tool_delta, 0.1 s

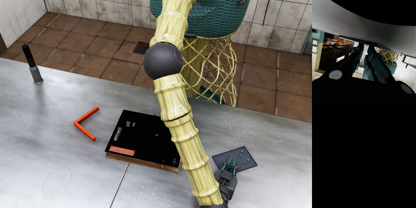R 277 968 599, 43 28 86, -90 0 45, 13. Base. Camera 1762, 0 73 69, 100 0 0

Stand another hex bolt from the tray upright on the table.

R502501501500500500500
